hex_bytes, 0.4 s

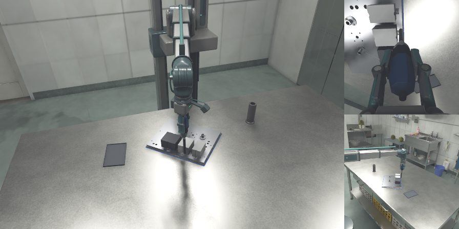R 22 648 848, 0 100 2, -45 2 -89, 30. Base. Camera 831, -2 57 82, 100 4 0

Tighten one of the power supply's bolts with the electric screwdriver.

9A77B2821800800800CAC800800800
